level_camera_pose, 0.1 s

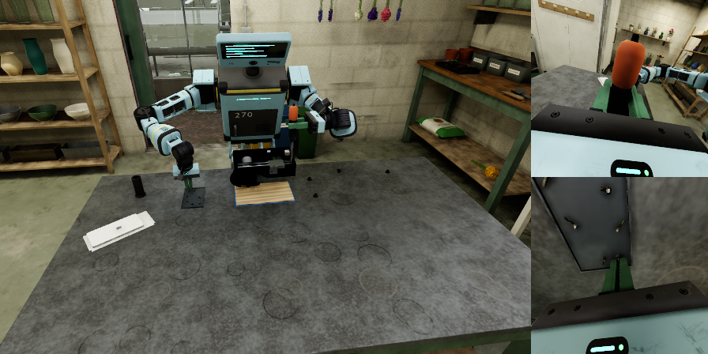R -355 815 1184, -3 99 14, -98 0 -21, 3. L 94 469 1110, -98 1 -20, -20 0 98, 29. Base. Camera 1593, 0 54 84, 100 0 0
R411704546497599514402500479003 L524617528402501480480500598029 B500500500

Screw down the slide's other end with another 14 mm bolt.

R411704546497599514402500479007 L524617528402500480480500598000
